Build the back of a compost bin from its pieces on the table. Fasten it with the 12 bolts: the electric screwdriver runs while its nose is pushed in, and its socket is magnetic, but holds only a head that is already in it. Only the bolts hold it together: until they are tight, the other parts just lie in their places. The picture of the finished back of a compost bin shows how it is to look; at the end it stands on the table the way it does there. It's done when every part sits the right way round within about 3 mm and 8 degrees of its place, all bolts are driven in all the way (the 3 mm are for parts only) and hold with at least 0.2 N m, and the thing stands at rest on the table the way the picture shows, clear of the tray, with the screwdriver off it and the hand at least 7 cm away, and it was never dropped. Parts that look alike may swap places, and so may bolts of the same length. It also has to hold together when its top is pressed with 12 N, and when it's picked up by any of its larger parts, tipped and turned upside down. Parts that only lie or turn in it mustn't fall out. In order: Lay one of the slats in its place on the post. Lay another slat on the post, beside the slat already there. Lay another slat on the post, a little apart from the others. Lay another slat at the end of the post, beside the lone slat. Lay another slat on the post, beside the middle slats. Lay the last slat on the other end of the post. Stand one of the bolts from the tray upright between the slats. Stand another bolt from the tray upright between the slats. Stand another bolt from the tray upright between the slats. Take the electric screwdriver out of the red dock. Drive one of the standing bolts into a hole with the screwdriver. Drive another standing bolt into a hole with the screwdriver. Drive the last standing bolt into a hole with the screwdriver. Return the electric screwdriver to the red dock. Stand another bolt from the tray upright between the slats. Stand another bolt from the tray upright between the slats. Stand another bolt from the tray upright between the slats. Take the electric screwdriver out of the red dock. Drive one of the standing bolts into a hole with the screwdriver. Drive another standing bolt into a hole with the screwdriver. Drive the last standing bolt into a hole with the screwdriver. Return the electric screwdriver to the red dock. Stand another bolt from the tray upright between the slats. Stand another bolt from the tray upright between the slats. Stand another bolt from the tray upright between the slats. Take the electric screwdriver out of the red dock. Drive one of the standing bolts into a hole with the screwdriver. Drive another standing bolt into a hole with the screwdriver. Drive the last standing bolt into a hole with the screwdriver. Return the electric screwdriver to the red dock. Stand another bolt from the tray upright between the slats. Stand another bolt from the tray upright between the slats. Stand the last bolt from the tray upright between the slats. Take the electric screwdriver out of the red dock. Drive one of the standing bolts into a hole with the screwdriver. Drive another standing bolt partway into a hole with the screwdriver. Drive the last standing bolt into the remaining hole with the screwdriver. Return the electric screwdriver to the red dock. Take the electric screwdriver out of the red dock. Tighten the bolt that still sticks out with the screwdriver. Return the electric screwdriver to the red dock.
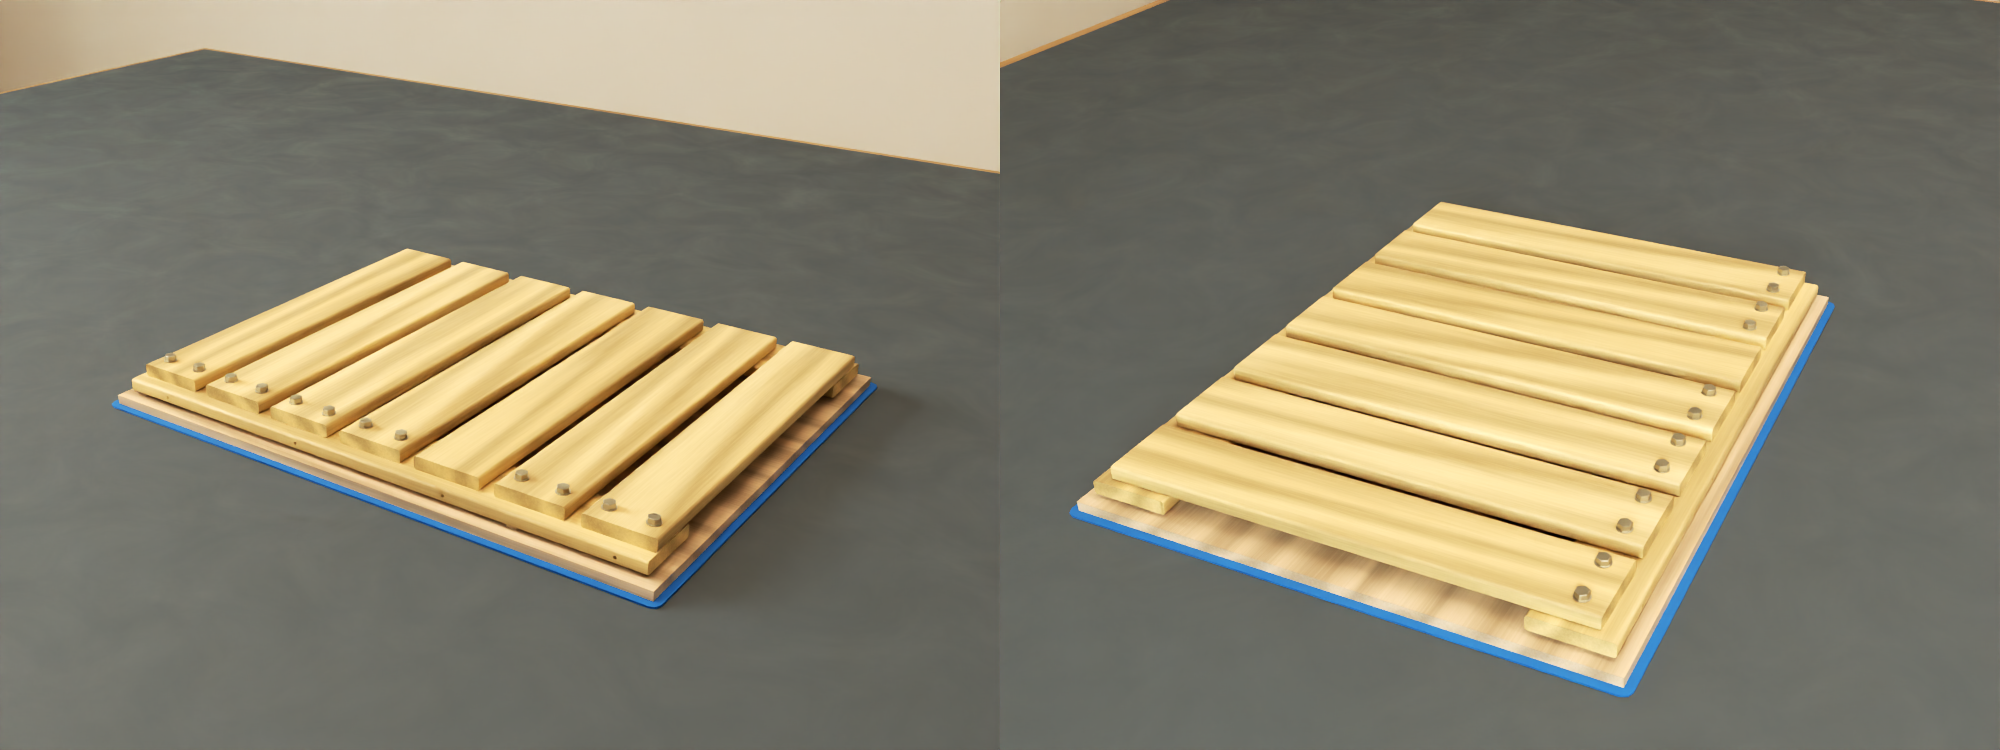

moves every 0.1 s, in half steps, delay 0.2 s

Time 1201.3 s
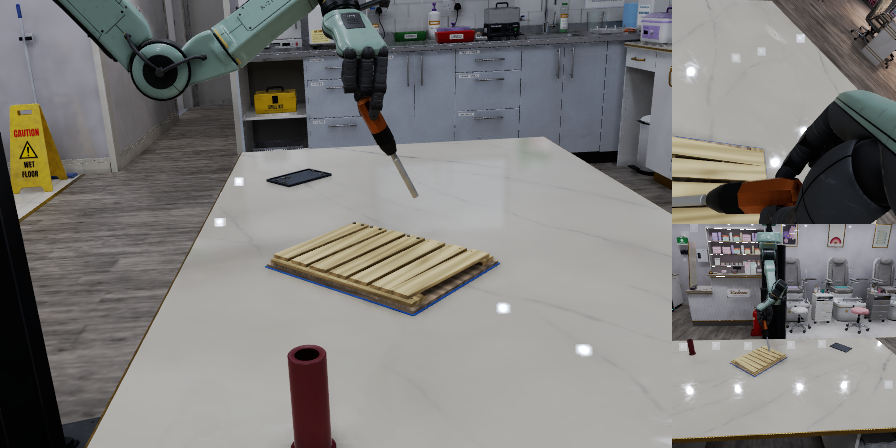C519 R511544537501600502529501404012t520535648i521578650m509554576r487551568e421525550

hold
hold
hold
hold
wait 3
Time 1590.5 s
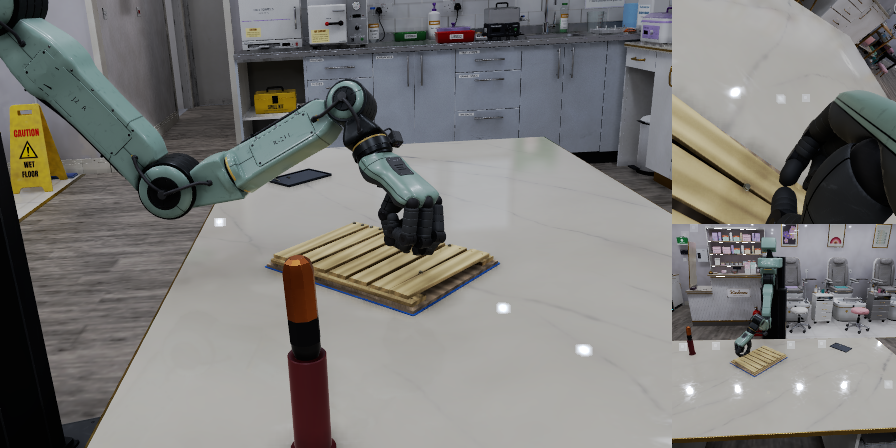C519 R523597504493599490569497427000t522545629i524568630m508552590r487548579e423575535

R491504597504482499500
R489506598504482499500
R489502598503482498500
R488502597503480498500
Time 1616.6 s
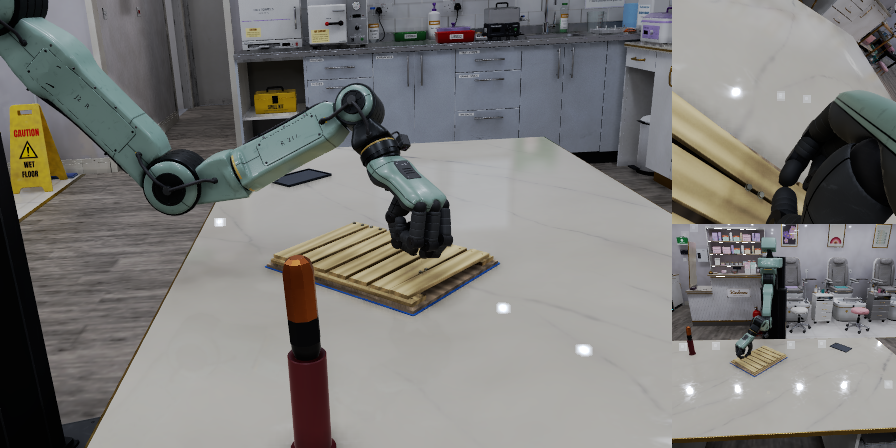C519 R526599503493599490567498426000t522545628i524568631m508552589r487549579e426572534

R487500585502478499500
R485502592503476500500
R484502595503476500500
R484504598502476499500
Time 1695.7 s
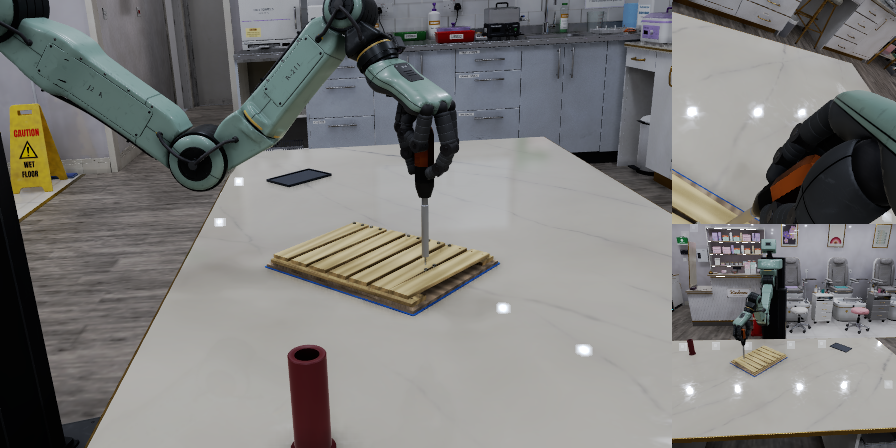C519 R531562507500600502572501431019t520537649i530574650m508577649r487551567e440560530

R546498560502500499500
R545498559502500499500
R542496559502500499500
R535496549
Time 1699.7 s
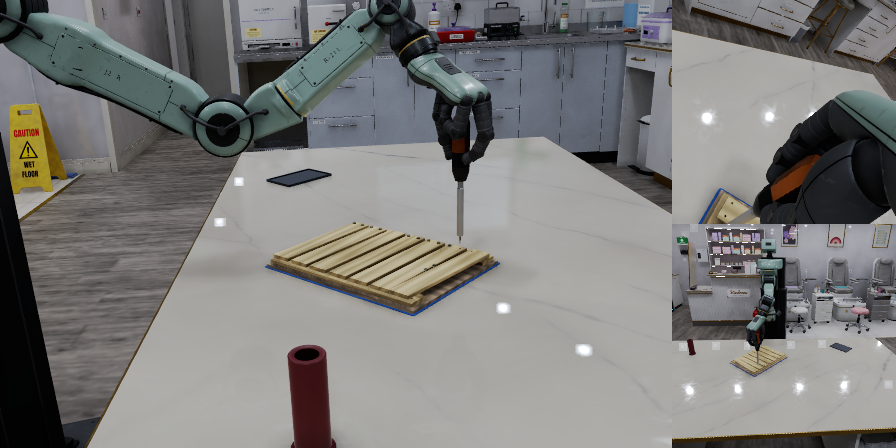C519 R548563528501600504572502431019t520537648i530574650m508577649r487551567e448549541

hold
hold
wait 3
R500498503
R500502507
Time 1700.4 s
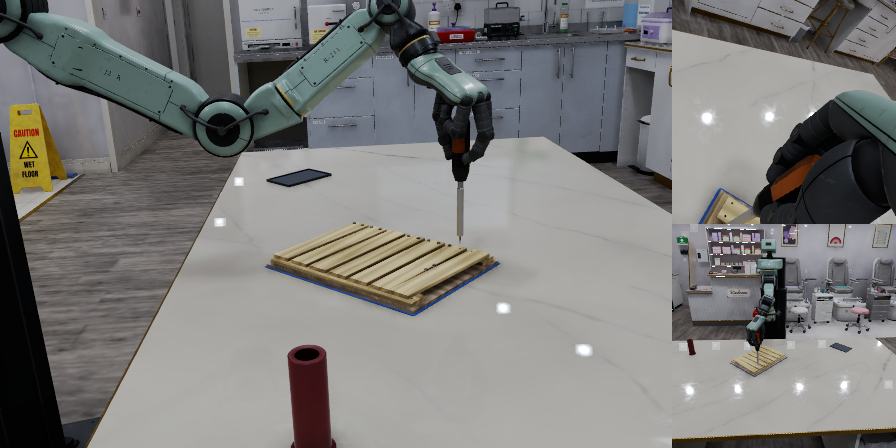C519 R548563528501600504572502431019t520537648i530574650m508577649r487551567e448549541

R500504510
R500506507
R500504503
R500504500
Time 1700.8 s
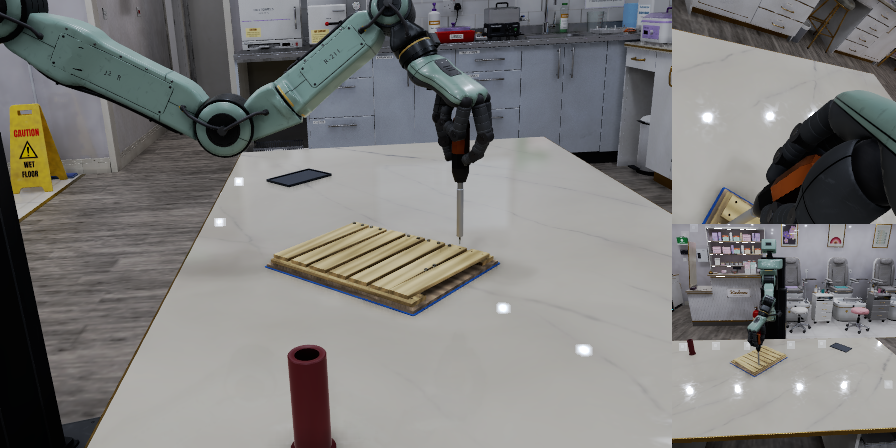C519 R548564530501600504572502431019t520537648i530574650m508577649r487551567e448550542

R500504500
hold
hold
hold
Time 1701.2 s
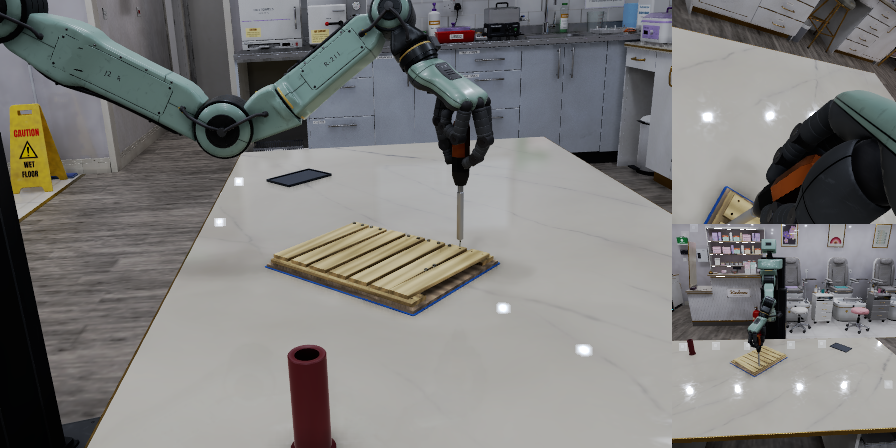C519 R548565530501600504572502431019t520537648i530574650m508577649r487551567e447550542

hold
R500498500
hold
hold
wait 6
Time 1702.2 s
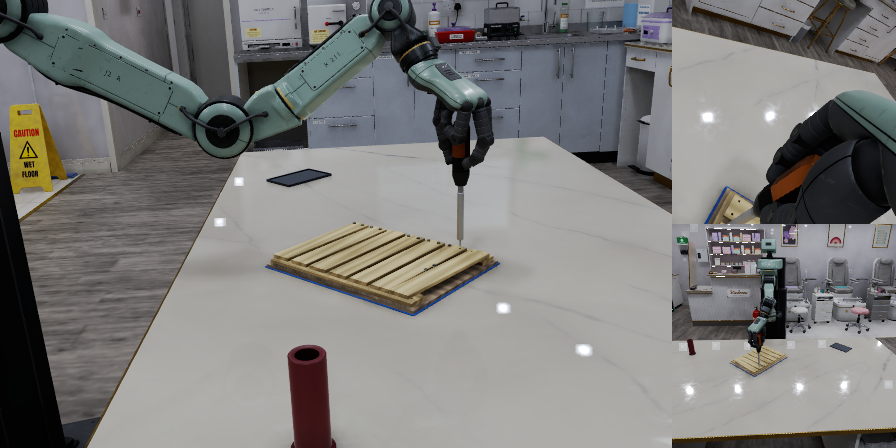C519 R548565530501600504572502431019t520537648i530574650m508577649r487551567e447550542

hold
hold
hold
hold
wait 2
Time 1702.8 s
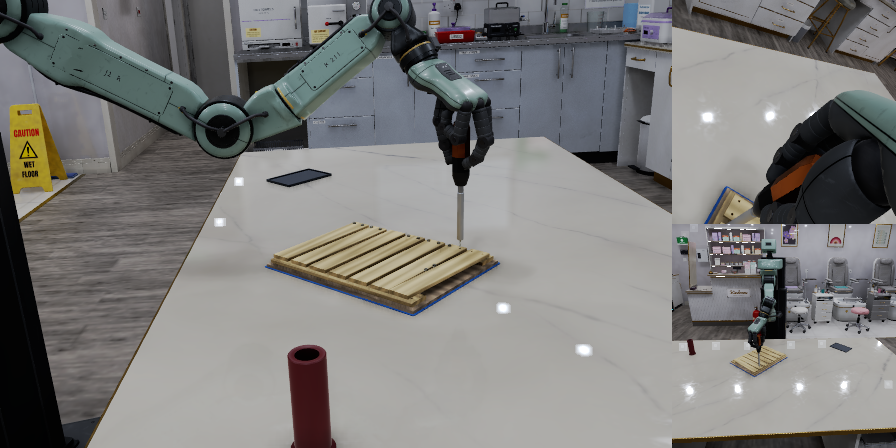C519 R548565530501600504572502431019t520537648i530574650m508577649r487551567e447550542

hold
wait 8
Ri497479491
hold
hold
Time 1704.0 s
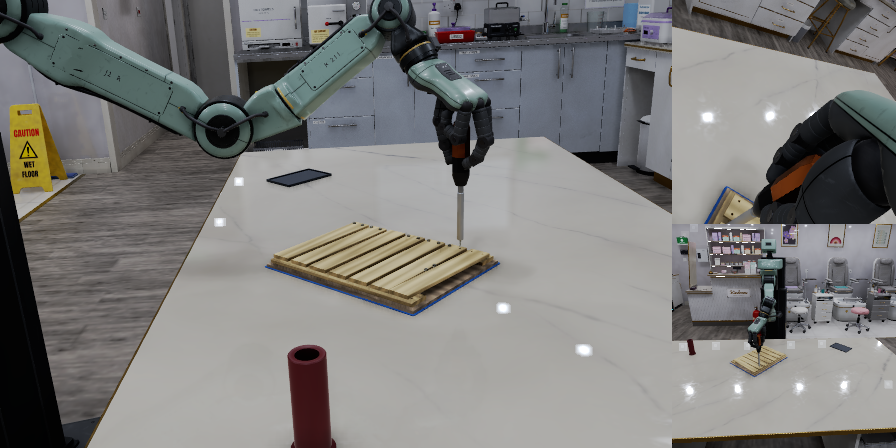C519 R548565530501600504572502431019t520537648i530574650m508577649r487551567e447550542

hold
hold
hold
hold
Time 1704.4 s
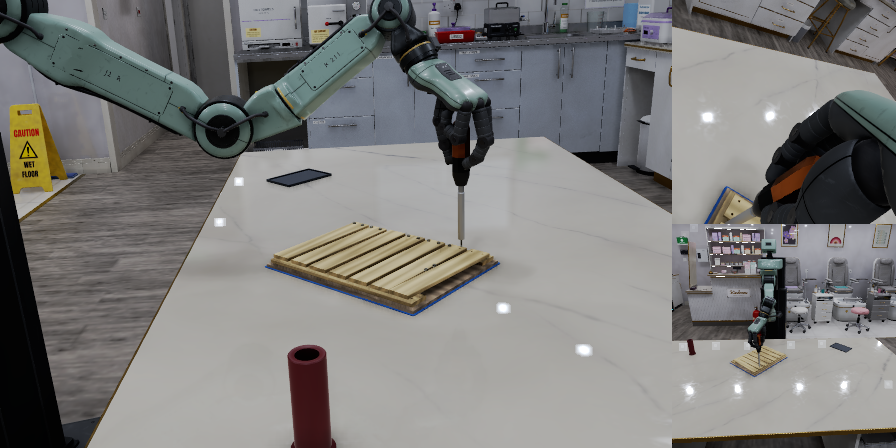C519 R548565530501600504572502431019t519537648i531573649m508577649r487551567e447550542

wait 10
Rt505539483
hold
R499500498
R499502498
R499502498
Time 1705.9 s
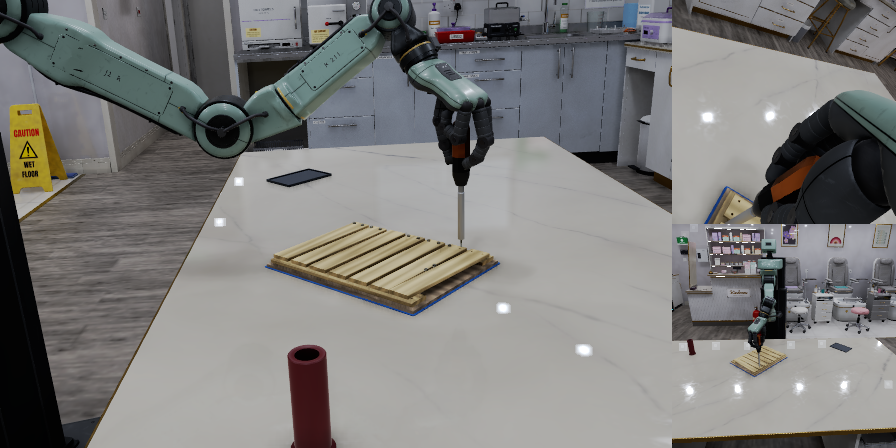C519 R548565530501600504572502431019t519537648i531573649m508577649r487551567e447550542

Rt506539483
R500500500
hold
R500500503
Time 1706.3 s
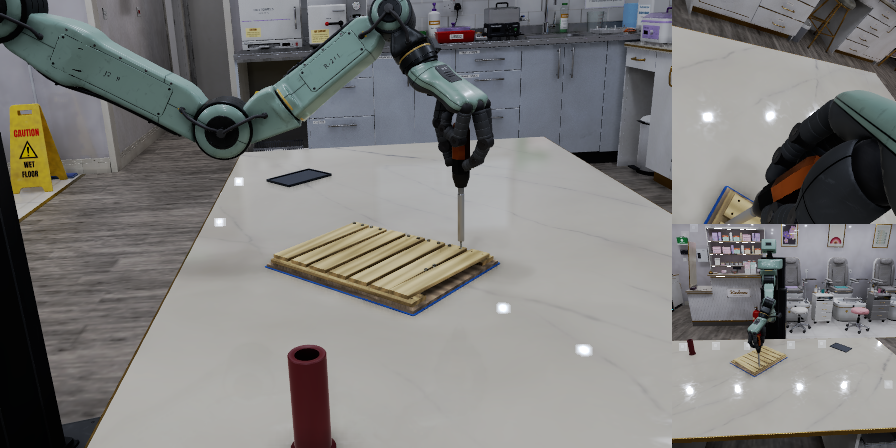C519 R548566529501600504572502431019t519537648i531573649m508577649r487551567e447551542

R497500502
hold
R498498497
hold
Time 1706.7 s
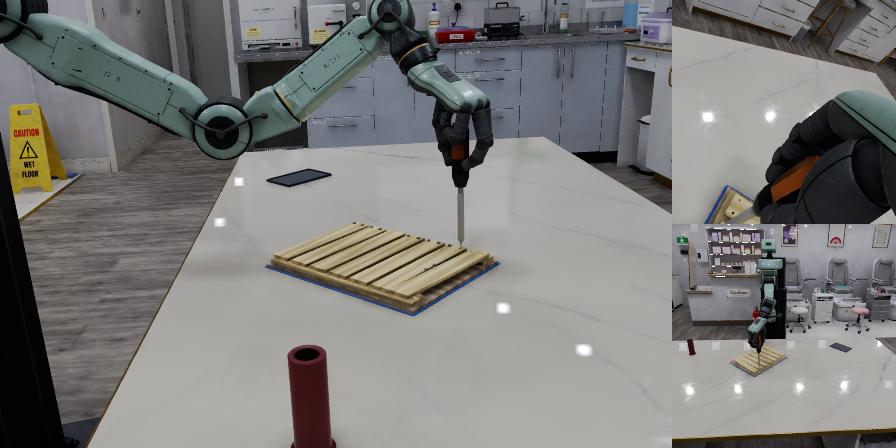C519 R548566530501600504572502431019t519537648i531573649m508577649r487551567e447551542

R502498496
hold
R503498500
R502498503
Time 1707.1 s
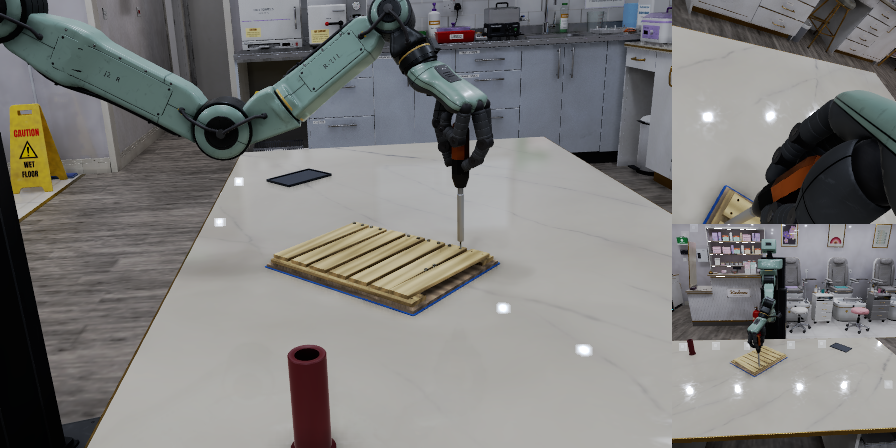C519 R548566529501600504572502431019t519537648i531573649m508577649r487551567e447551542

R501498504
R498498504i496479491
R496498501
hold
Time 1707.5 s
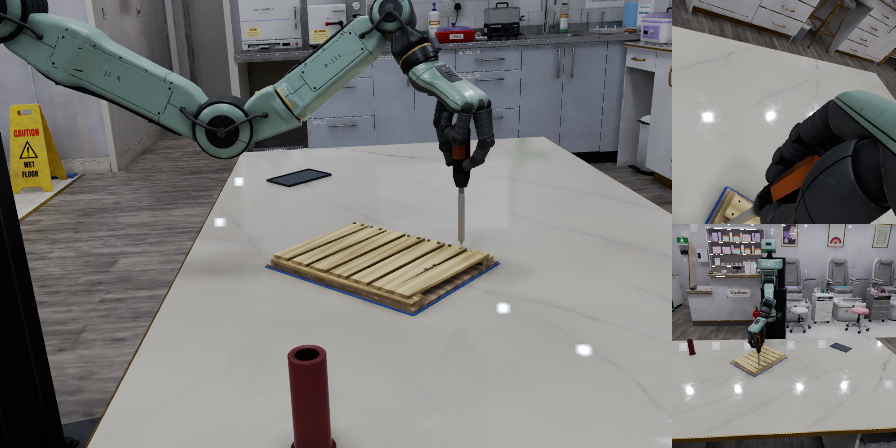C519 R548566530501600504572502431019t519537648i531573649m508577649r487551567e447551542

R498498497t506539483
R499500496
hold
R502500499
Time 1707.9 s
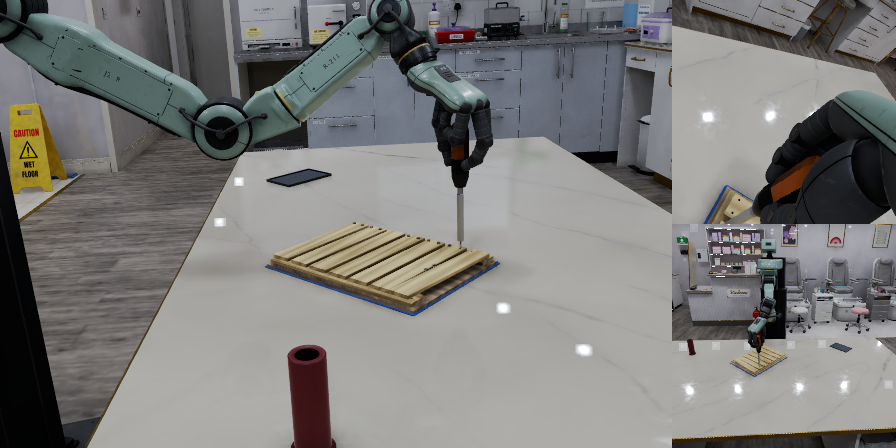C519 R548566529501600504572502431019t519537648i531573649m508577649r487551567e447551542

R503498500
R502498503
hold
hold
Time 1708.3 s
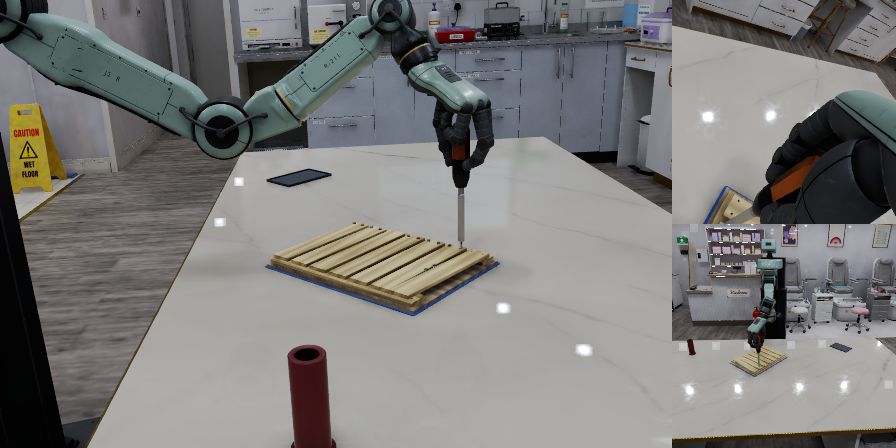C519 R548566529501600504572502431019t520537648i531573649m508577649r487551567e447551542

R497498502
R496498501
R498498497t506539483
hold
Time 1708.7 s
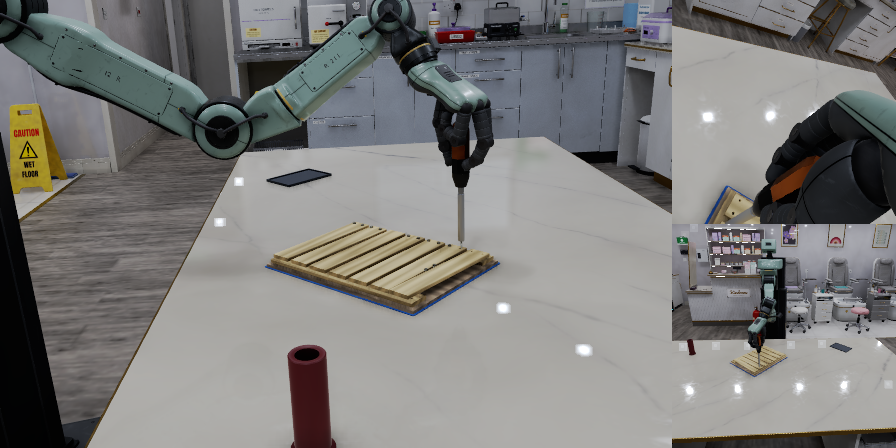C519 R548566530501600504572502431019t520537648i531573649m508577649r487551567e447551542

R502498499
hold
Rm500483493
hold
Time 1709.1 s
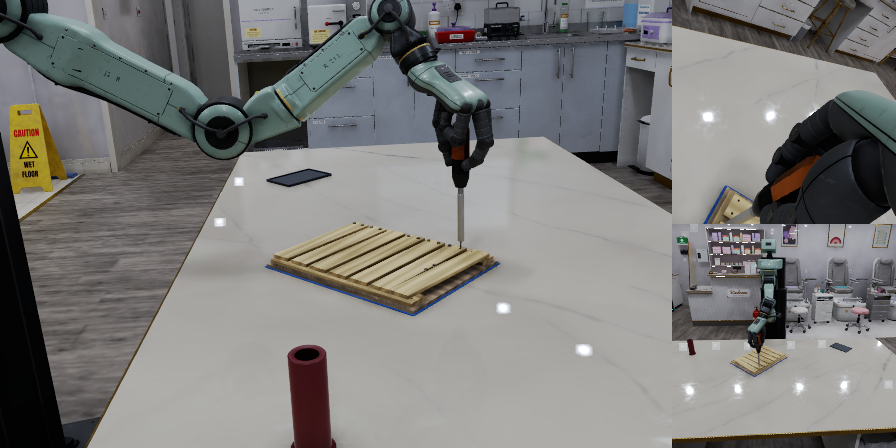C519 R548566529501600504572502431019t520537648i531573649m508577649r487551567e447551542

hold
hold
hold
hold
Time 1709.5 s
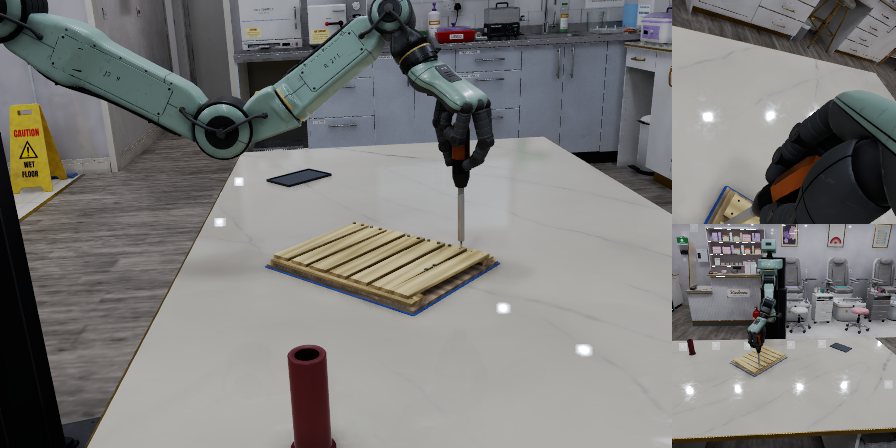C519 R548566529501600504572502431019t520537648i531573649m509577649r487551567e447551542

hold
Rt506539483
hold
hold
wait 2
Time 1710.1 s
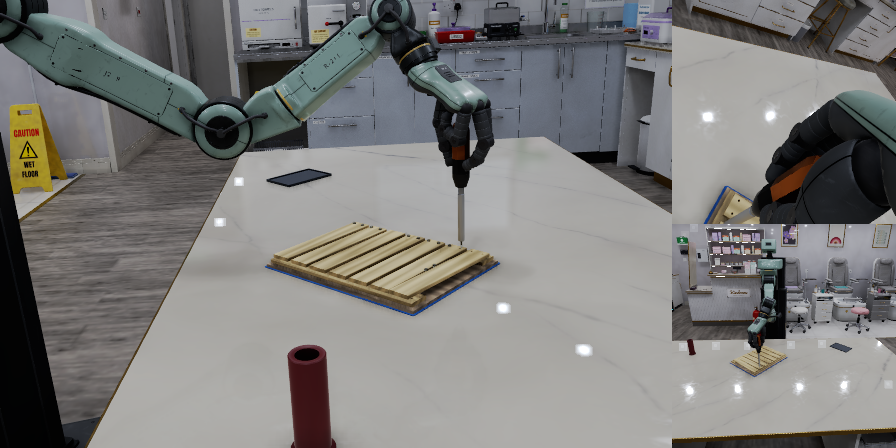C519 R548566529501600504572502431019t520537648i531573649m509577649r487551567e447551542

hold
hold
hold
hold
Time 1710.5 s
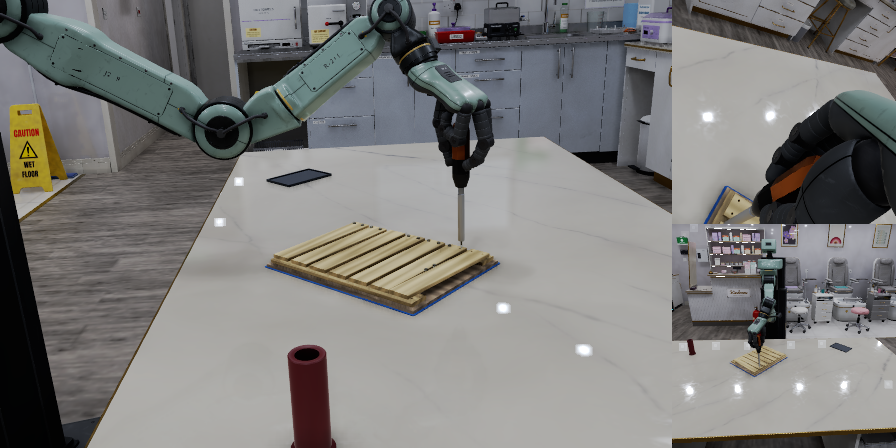C519 R548566529501600504572502431019t520537648i531573649m509577649r487551567e447551542

hold
hold
hold
hold
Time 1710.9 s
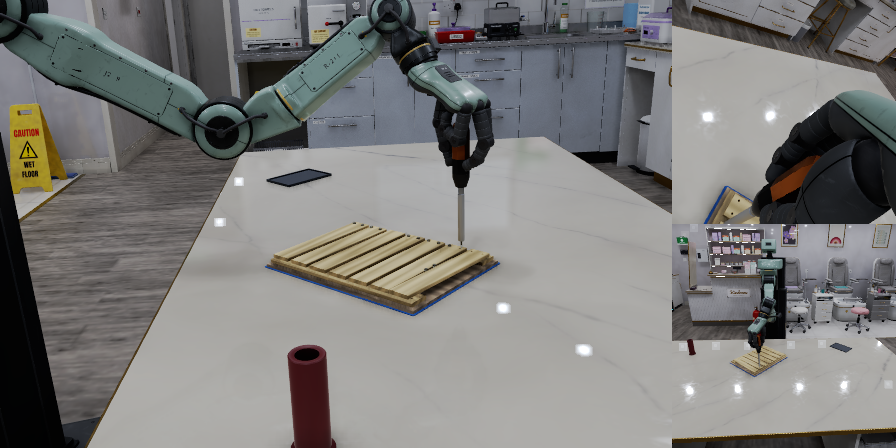C519 R548566529501600504572502431019t520537649i531573649m509577649r487551567e447551542

hold
hold
hold
Rt507539483
hold
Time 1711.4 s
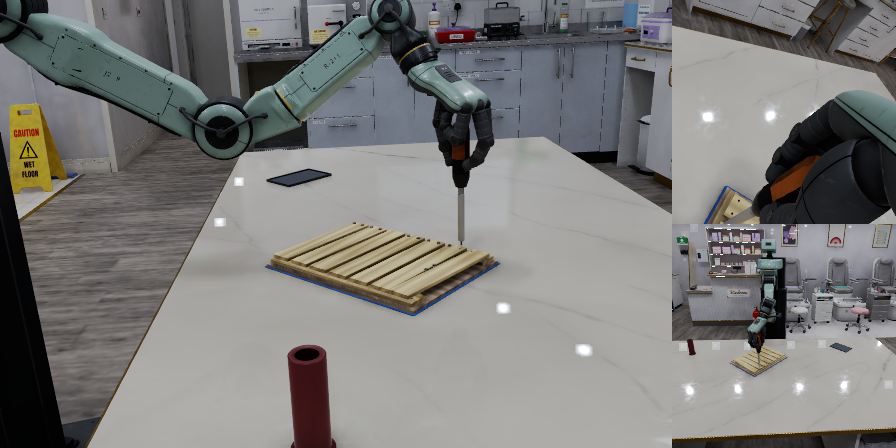C519 R548566529501600504572502431019t520537648i531573649m509577649r487551567e447551542

hold
Rm499484493
Rt505540483
hold
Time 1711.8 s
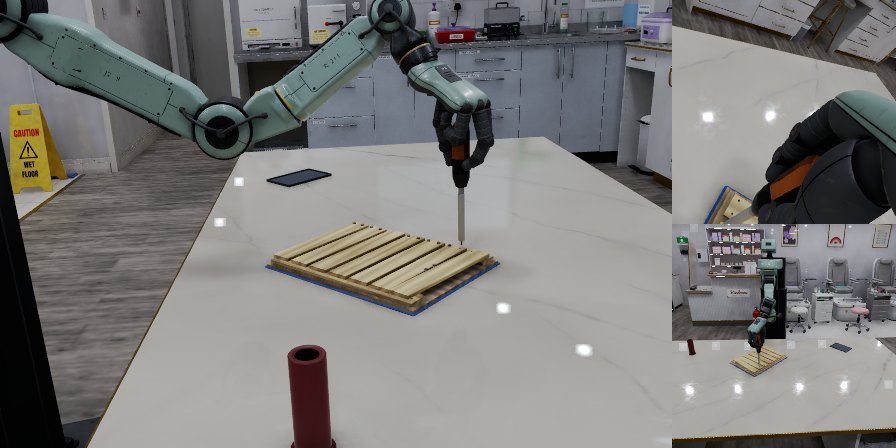C519 R548566529501600504572502431019t522537649i531573649m509576649r487551567e447551542

hold
hold
hold
hold
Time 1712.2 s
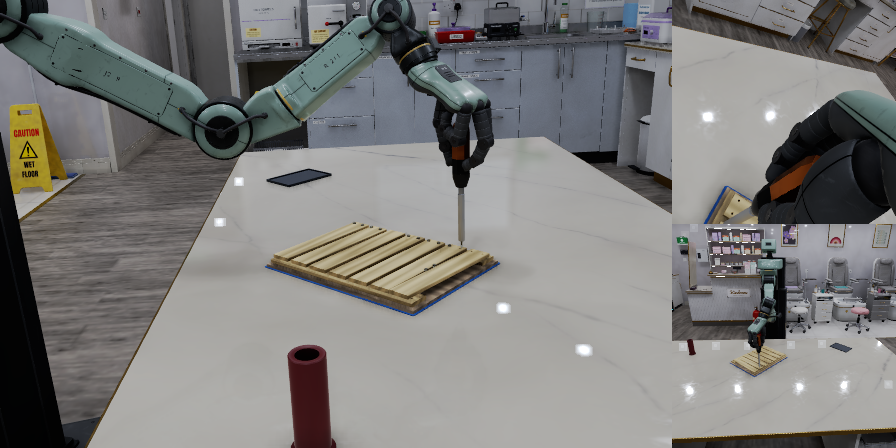C519 R548566529501600504572502431019t522537649i531573649m509576649r487551567e447551542

Rt504540483
hold
hold
R500502500
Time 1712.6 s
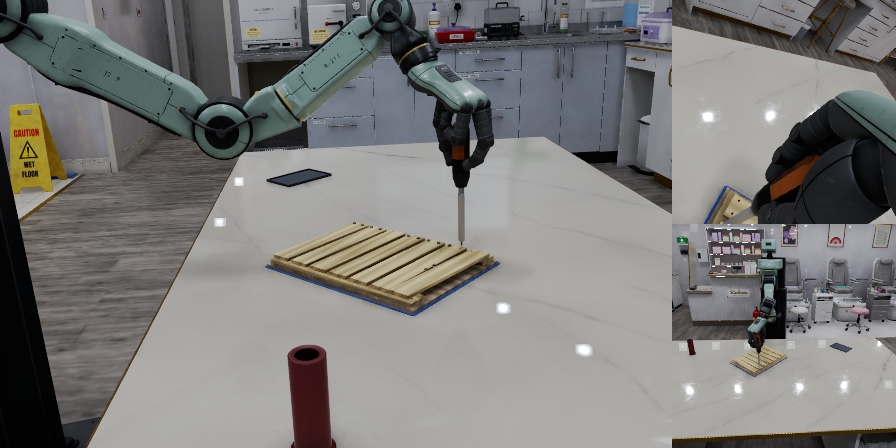C519 R548566529501600504572502431019t521537649i531573649m509576649r487551567e447551542

R500504500
hold
hold
hold
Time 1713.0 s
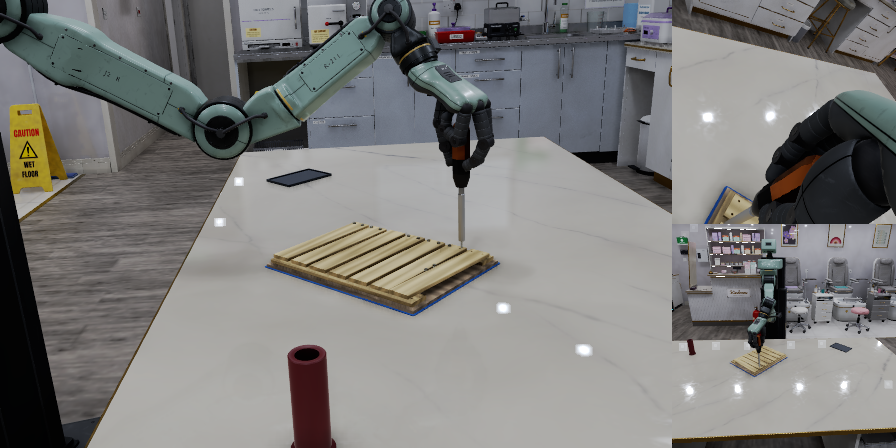C519 R548566529501600504572502431019t521537649i531573649m509577649r487551567e447551542

hold
hold
hold
hold
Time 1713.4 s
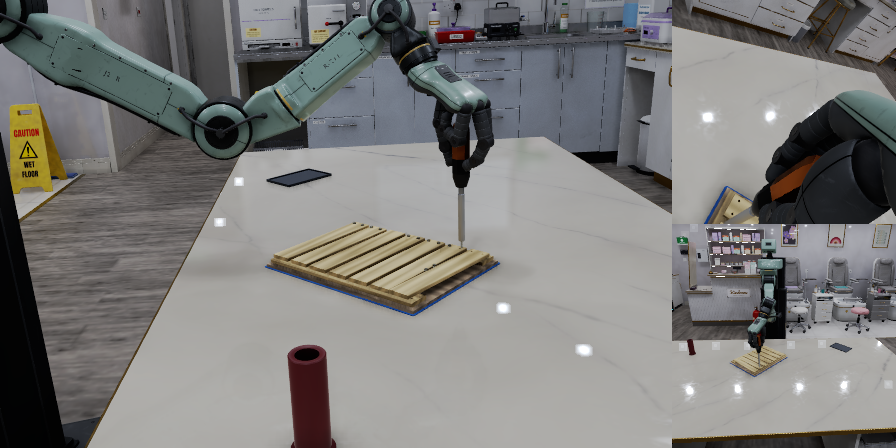C519 R548566529501600504572502431019t521537649i531573649m509577649r487551567e447551542

hold
hold
hold
hold
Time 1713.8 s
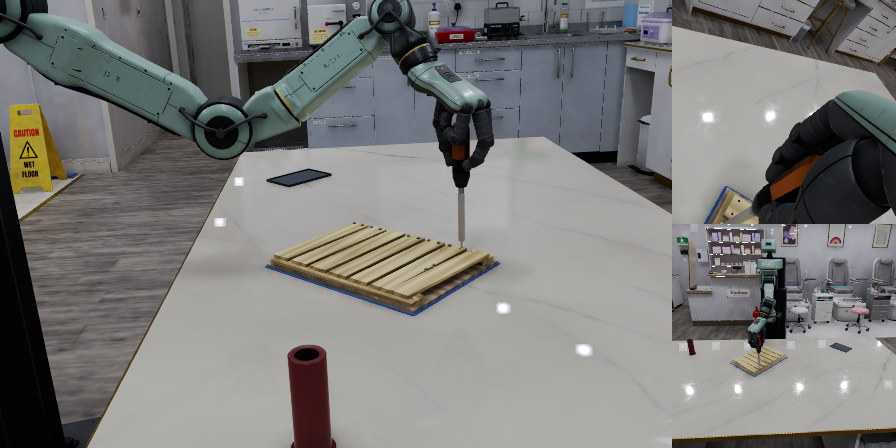C519 R548566529501600504572502431019t521537649i531573649m509577649r487551567e447551542

hold
hold
hold
hold
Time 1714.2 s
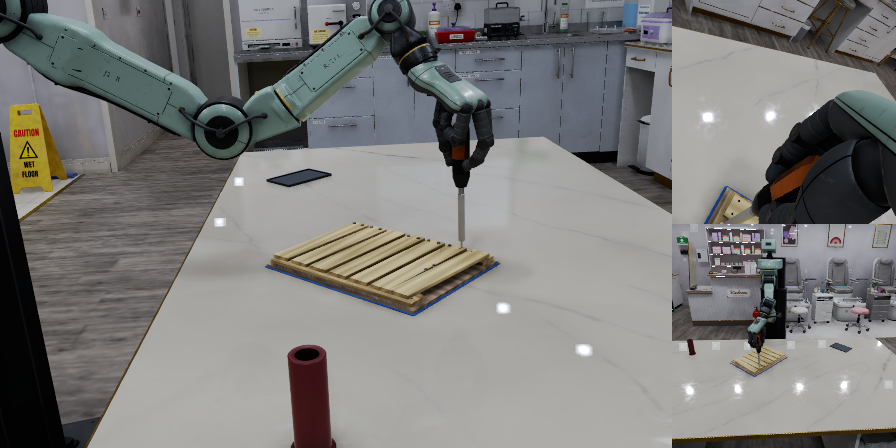C519 R548566529501600504572502431019t521537649i531573649m509577649r487551567e447551542

hold
hold
hold
hold
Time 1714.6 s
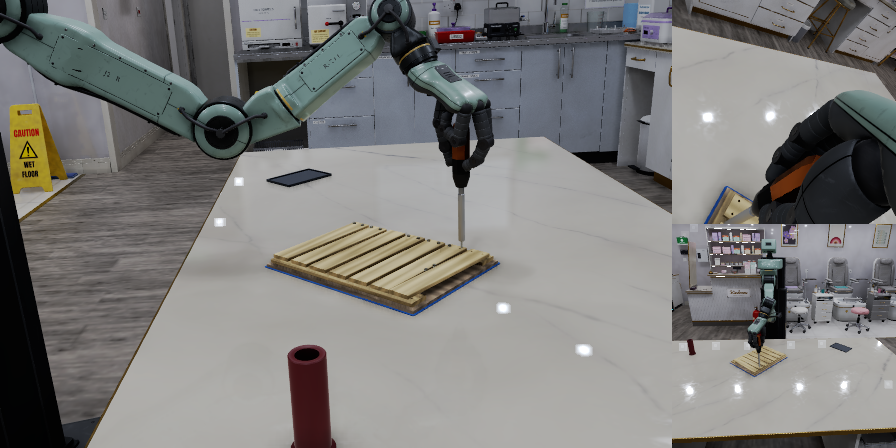C519 R548566529501600504572502431019t521537649i531573649m509577649r487551567e447551542

hold
Ri496479492
hold
hold
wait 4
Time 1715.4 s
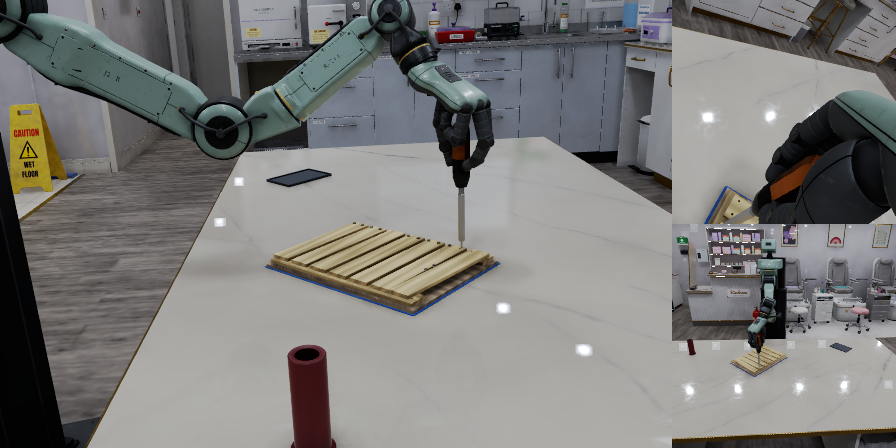C519 R548566529501600504572502431019t521537649i531573649m509577649r487551567e447551542

Rt504539483
hold
hold
hold
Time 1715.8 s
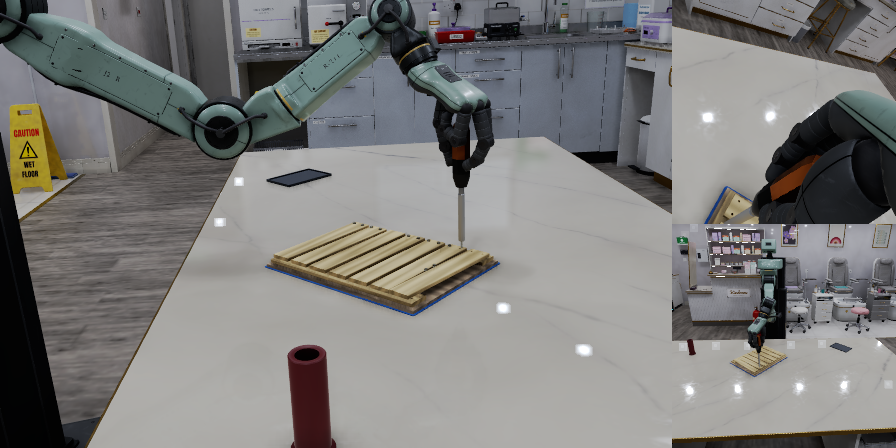C519 R548566529501600504572502431019t521537649i531573649m509577649r487551567e447551542

hold
hold
hold
hold
hold
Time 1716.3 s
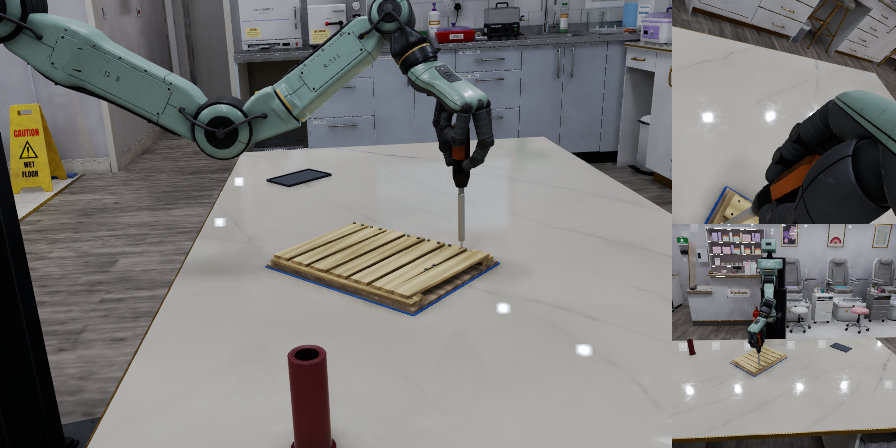C519 R548566529501600504572502431019t521537649i531573649m509577649r487551567e447551542

hold
hold
R498500501
R498496501
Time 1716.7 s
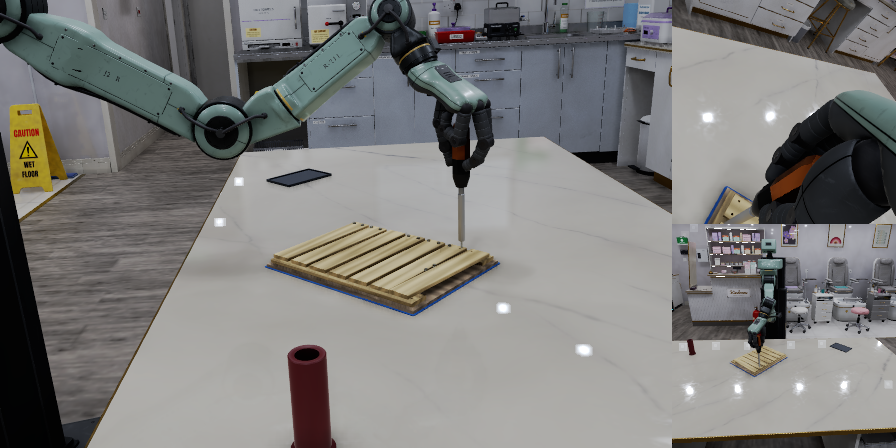C519 R548566529501600504572502431019t521537649i531573649m509577649r487551567e447551542

R500496500
hold
hold
hold
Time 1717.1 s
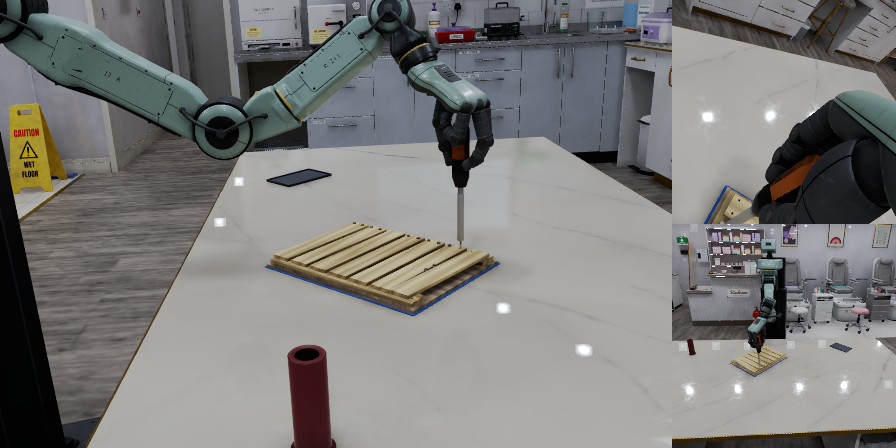C519 R548566529501600504572502431019t521537649i531573650m509577649r487551567e447551542

hold
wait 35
R499496498
R498496497
R498496497
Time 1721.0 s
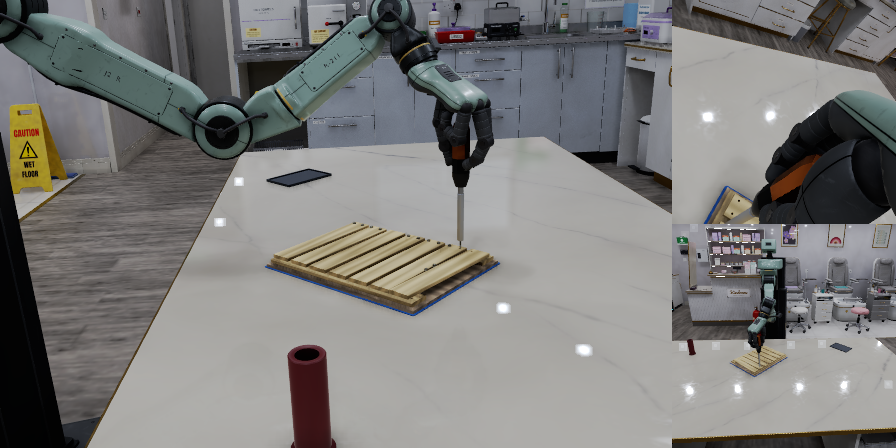C519 R548566529501600504572502431019t521537649i531573650m509577649r487551567e447551542

hold
R499498498
hold
hold
R500496500
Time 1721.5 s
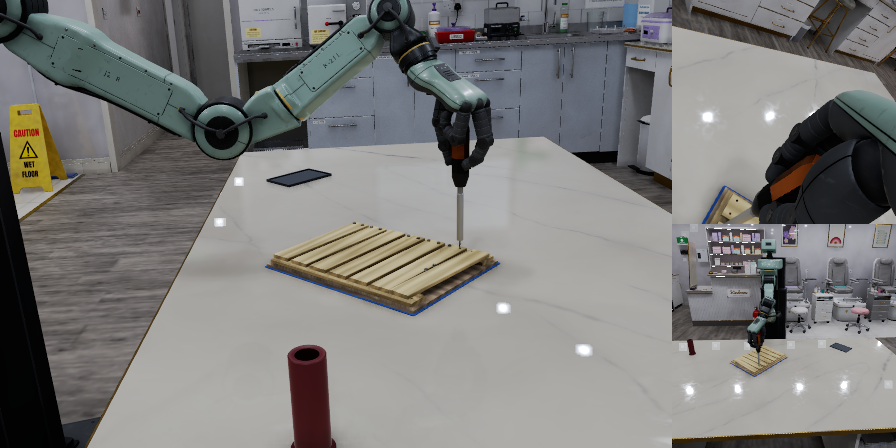C519 R548565529501600504572502431019t521537649i531573650m509577649r487551567e447551542

hold
hold
hold
hold
hold
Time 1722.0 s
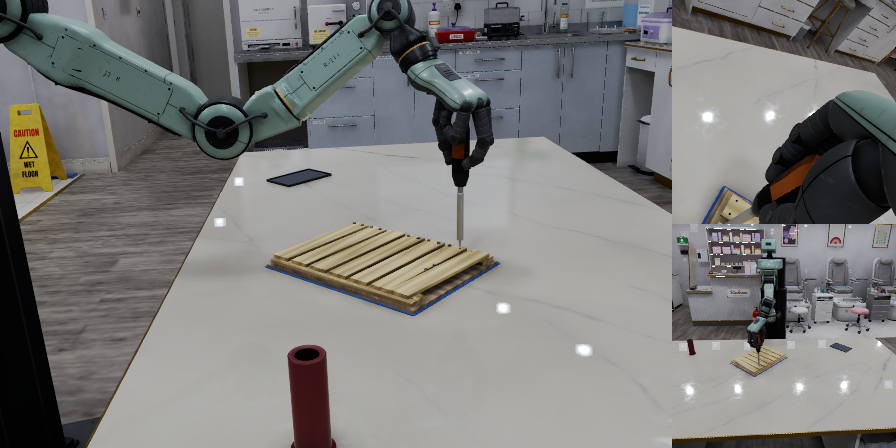C519 R548565529501600504572502431019t521537649i531573650m509577649r487551567e447551542

hold
hold
hold
hold
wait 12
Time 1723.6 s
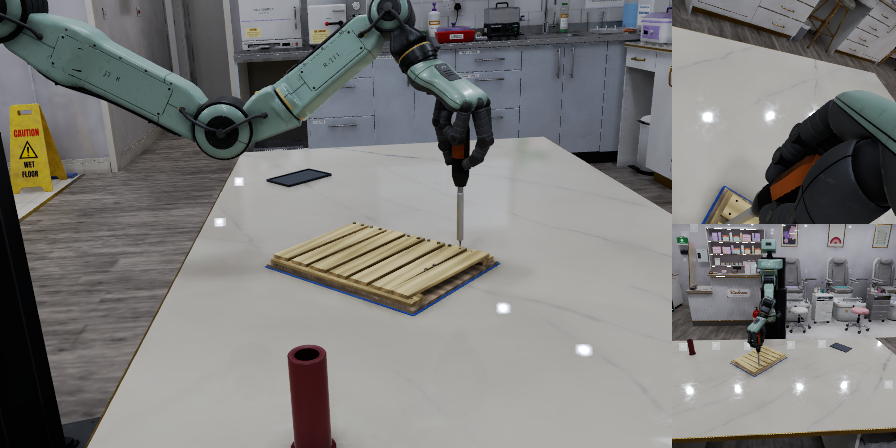C519 R548565529501600504572502431019t521537649i531573650m509577649r487551567e447551542

hold
hold
hold
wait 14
R499500498
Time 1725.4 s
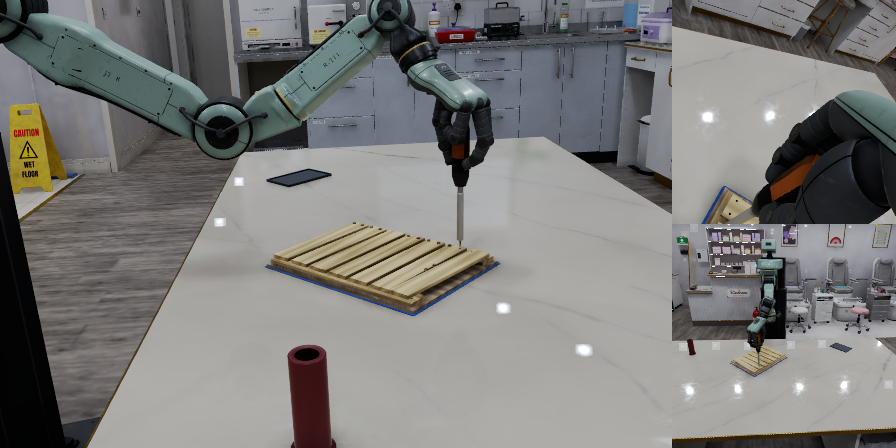C519 R548565529501600504572502431019t521537649i531573650m509577649r487551567e447551542

hold
R499502498
hold
R500500500
R500500503
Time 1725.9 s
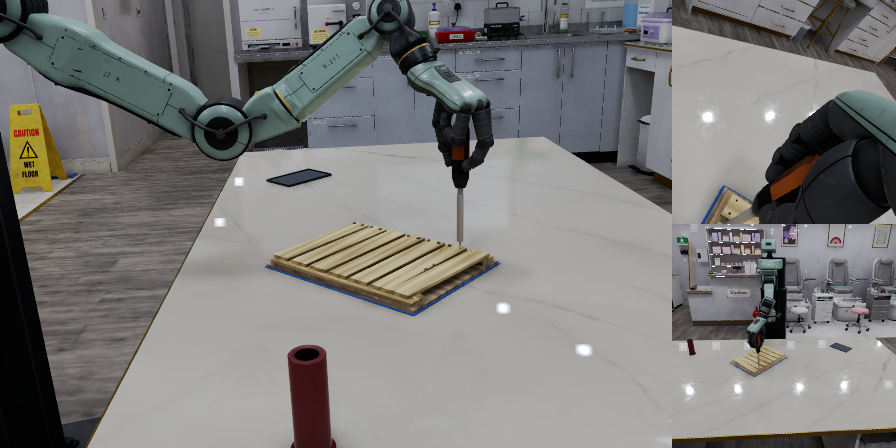C519 R548566528501600504572502431019t521537649i531573650m509577649r487551567e447551541

hold
R498498501
R497496500
R498496497
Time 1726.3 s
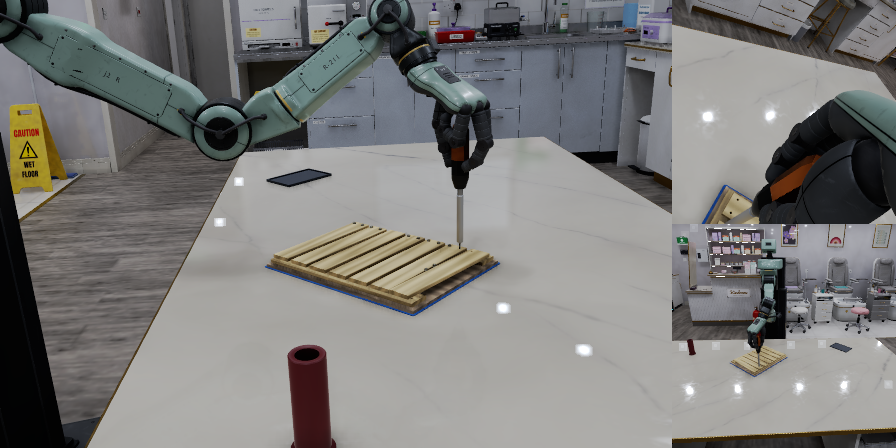C519 R548566529501600504572502431019t521537649i531573650m509577649r487551567e447551542

R499498496
hold
R503498500m499483492
hold
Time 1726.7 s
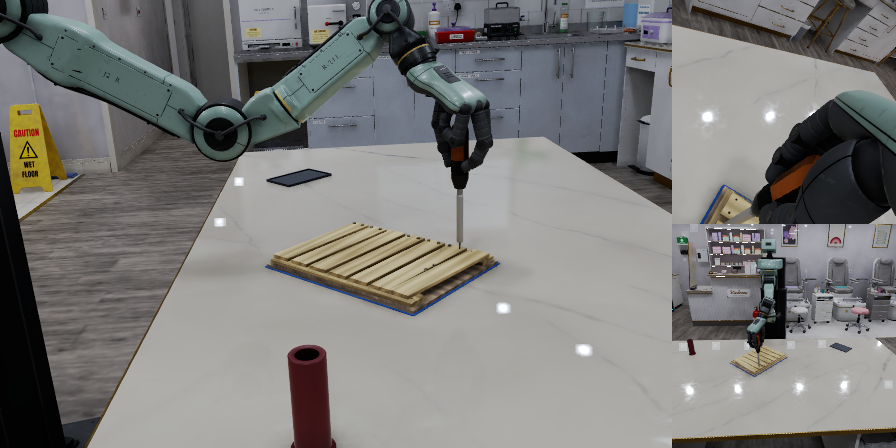C519 R547566528501600504572502431019t520537649i531573650m509577649r487551567e447551541

R501498502
R500500503
R497500502
hold
